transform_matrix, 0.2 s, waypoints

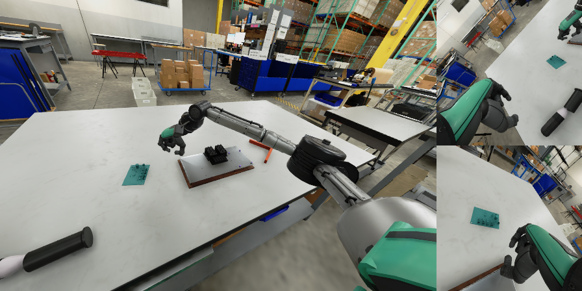R 648 -129 68, -1 -1 -100, 71 70 -2, 9, tips 17 28 105, 19 61 105, 7 44 71, -10 40 63, -21 39 57. L 504 324 288, 0 0 -100, -96 27 0, 21, tips 15 -22 124, 15 -72 126, 6 -44 74, -10 -41 66, -22 -39 59. Base. Head -28 22. Camera 197 -44 439, 69 -44 -58, -46 -88 12
right matrix: -0.700 0.714 -0.011 0.648 0.714 0.700 -0.010 -0.129 0.001 -0.015 -1.000 0.068; gripper: 0.009; thumb: 0.017 0.028 0.105; index: 0.019 0.061 0.105; middle: 0.007 0.044 0.071; ring: -0.010 0.040 0.063; little: -0.021 0.039 0.057
left matrix: -0.272 -0.962 0.003 0.504 -0.962 0.272 0.002 0.324 -0.002 -0.002 -1.000 0.288; gripper: 0.021; thumb: 0.015 -0.022 0.124; index: 0.015 -0.072 0.126; middle: 0.006 -0.044 0.074; ring: -0.010 -0.041 0.066; little: -0.022 -0.039 0.059
base: 0.000 0.000 0.000
head: -0.493 0.389

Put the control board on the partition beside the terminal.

right matrix: -0.572 0.820 -0.009 0.656 0.820 0.572 -0.001 -0.100 0.004 -0.007 -1.000 0.065; gripper: 0.001; thumb: 0.018 0.035 0.104; index: 0.019 0.057 0.103; middle: 0.007 0.044 0.068; ring: -0.010 0.040 0.060; little: -0.020 0.040 0.055
left matrix: -0.271 -0.962 0.002 0.504 -0.962 0.271 0.001 0.324 -0.002 -0.002 -1.000 0.287; gripper: 0.020; index: 0.015 -0.071 0.126; ring: -0.010 -0.040 0.065
